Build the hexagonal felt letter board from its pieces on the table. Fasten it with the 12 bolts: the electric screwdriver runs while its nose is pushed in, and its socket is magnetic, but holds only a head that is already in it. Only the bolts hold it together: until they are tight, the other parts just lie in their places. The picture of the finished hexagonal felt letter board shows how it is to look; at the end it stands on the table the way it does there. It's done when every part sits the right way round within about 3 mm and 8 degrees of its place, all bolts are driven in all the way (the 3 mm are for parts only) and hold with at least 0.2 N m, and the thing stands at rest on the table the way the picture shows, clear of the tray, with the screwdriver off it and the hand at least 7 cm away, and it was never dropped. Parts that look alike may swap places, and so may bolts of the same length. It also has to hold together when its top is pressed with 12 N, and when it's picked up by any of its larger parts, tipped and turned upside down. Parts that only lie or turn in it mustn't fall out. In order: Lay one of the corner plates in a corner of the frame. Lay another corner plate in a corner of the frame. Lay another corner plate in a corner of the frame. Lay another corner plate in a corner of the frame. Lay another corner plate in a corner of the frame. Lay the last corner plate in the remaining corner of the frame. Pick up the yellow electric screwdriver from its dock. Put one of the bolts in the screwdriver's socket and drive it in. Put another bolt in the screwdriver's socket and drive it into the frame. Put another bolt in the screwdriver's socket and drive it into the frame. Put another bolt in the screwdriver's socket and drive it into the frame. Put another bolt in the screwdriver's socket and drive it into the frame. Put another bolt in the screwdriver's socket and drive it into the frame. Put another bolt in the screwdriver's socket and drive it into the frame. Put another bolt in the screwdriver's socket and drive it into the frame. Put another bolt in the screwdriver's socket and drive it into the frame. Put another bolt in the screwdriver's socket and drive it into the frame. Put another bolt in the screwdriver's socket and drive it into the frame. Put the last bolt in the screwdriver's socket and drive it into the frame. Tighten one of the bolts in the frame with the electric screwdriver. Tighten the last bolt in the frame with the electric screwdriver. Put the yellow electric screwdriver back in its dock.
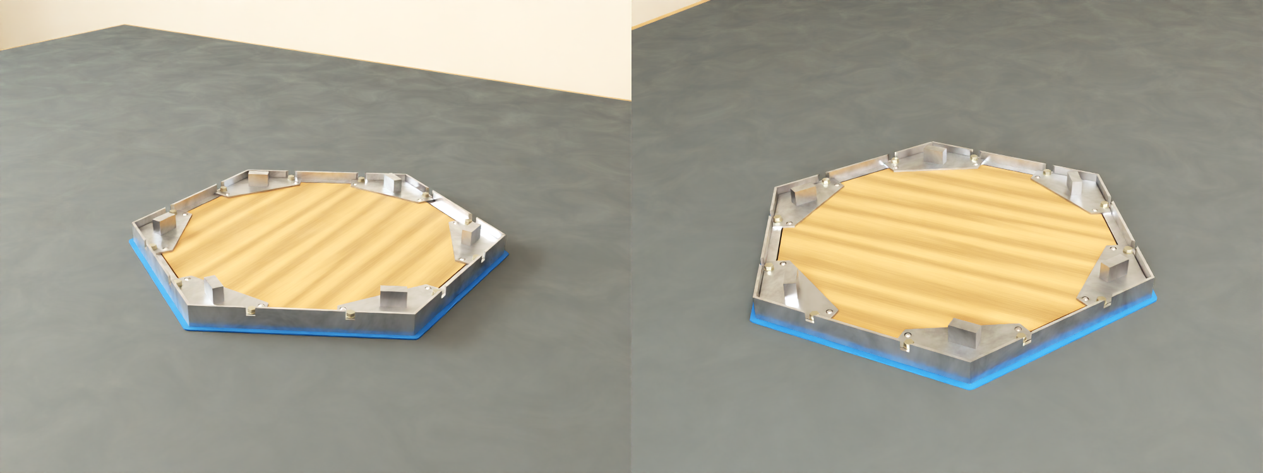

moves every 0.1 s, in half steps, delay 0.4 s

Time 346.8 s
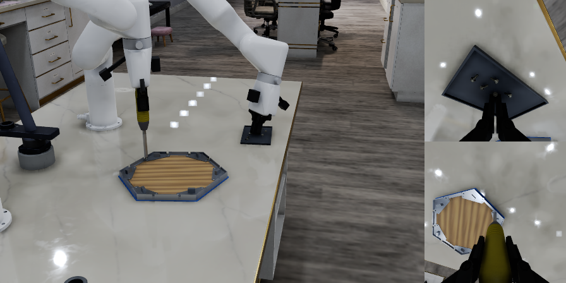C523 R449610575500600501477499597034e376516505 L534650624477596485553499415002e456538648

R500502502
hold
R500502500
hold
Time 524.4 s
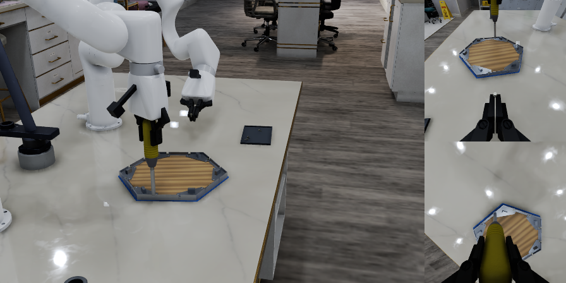C523 R462612521499600501428498569034e366514496 L482633615481552417403500523002e426520667

R500500500
hold
hold
hold
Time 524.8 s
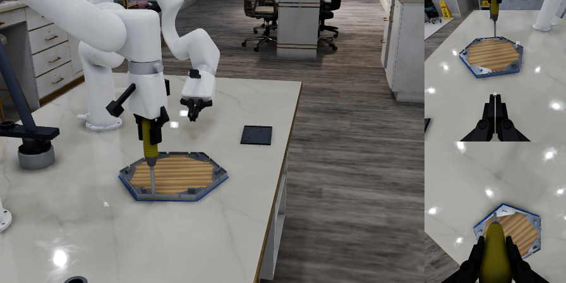C523 R461612521499600501428499569034e365514496 L482633615481552417403500523002e426520667

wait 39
R502496500
R502494501
R502488501500492500500
R502482501500482498500
R502482501500458498500
R500490500500434500500
R500492498500414500500
R500488500500402500500
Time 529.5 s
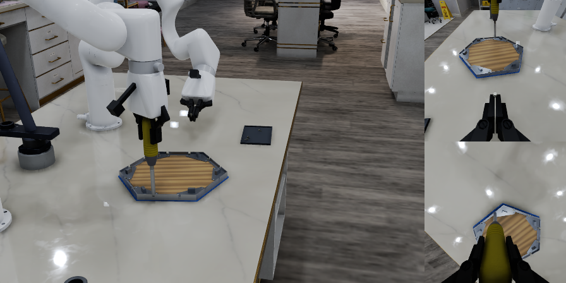C523 R462610521500600501424499564034e365514496 L482633615481552417403500523002e426520667

R500488500500394500500
R500490500500390500500
R501490498500394500500
R500490502500394500500
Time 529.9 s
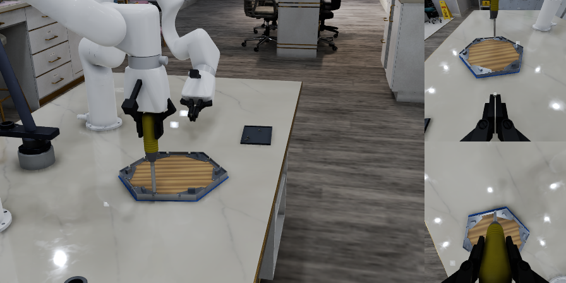C523 R462608520500600501402499520034e364514495 L482633615481552417403500523002e426520667

R500490500500392498500
R498492500500392500500
R500492500500394500500
R500492502500392500500
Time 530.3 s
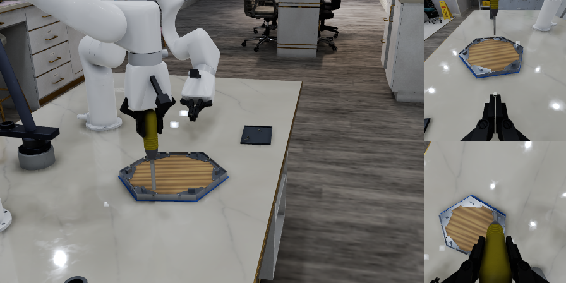C523 R462607520499600500417499444034e364514494 L482633615481552417403500523002e426520667

R500490500500390500500
R500492500500392500500
R500492500500392500500
R500492500500392500500
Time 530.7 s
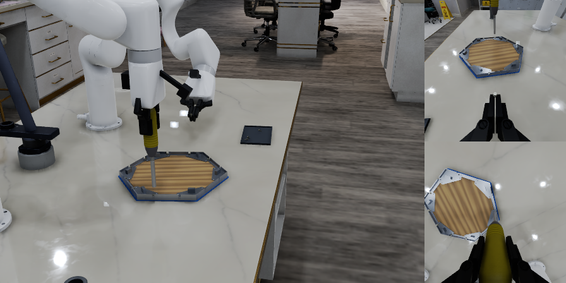C523 R463605520500600499492499400034e363514493 L482633615481552417403500523002e426520667

R500490500500394500500
R500490500500392500500
R499490502500390500500
R500490502500392500500
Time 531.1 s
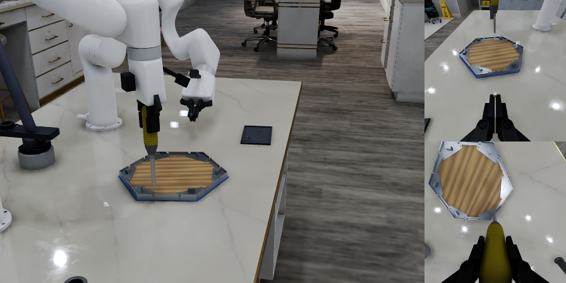C523 R463604521500600499558499419034e363514492 L482633615481552417403500523002e426520667

R504488524500396500500
R511480555500408500500
R516474585500422500500
R521470594500440500500
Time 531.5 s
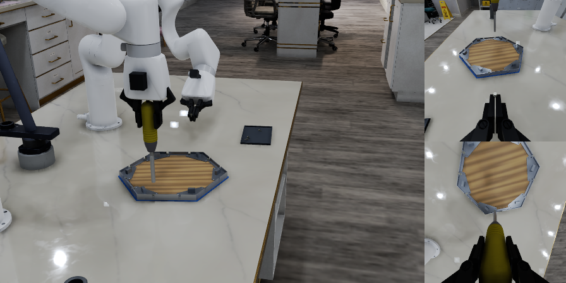C523 R462602522501600500600499496034e363514491 L482633615481552417403500523002e426520667

R523466603500448500500
R524468605500452500500
R527468611500450500500 L498500492
R526472609500452500500 L494500483
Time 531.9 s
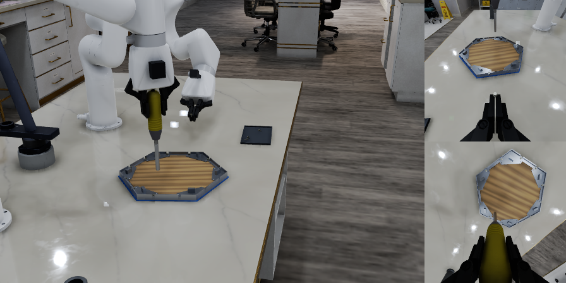C523 R465597537501600500586499552034e369514494 L482633615481552417403500523002e426520667

R526472609502452500500 L489502464
R525470605502452500500 L487502446
R521472604500454500500 L483502438
R517480597500458498500 L485502446
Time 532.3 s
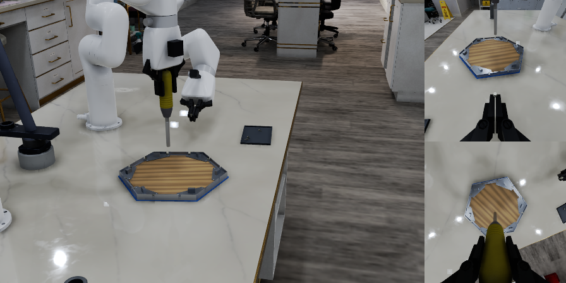C523 R470591560500600500562500579034e381517502 L482633613480552417403500523002e426520666

R515494581501468498500e538532548 L491502461
R514502567502482500500 L493500473
R510508549502492500500 L496500484
R506508532
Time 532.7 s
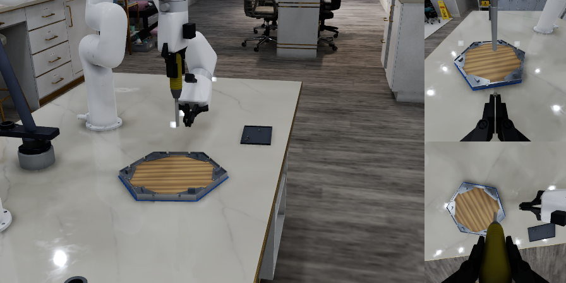C523 R475586582500600500531500595034e394523513 L479634601480552417403500523002e426519662

R504502517 L500500500
L502498501
hold
R500500498
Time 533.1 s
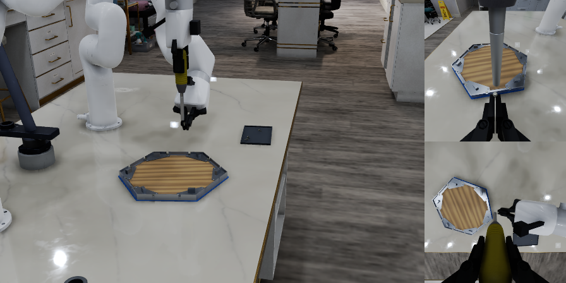C523 R477588592500600501523499597034e398528519 L478634597480552417403500523002e426519661

hold
hold
hold
hold
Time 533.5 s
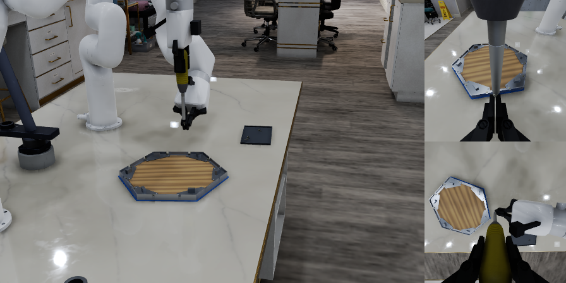C523 R477588593500600501523499597034e399528520 L478634597481552417403500523002e426519661

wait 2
R500500500
R500504500
R500506500
R500506500
R502506500
hold
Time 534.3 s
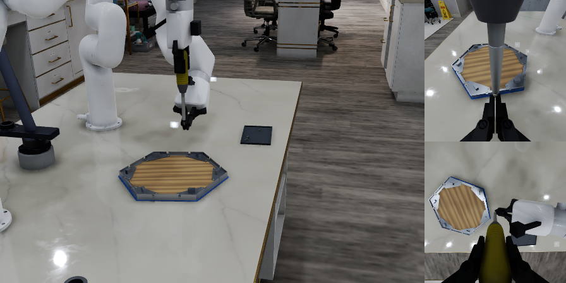C523 R477589593500600501523499597034e399528520 L478634597481552417403500523002e426519661

R500502500500518500500
R498500499498558500500
R498500499498590500500
R499498496500602500500
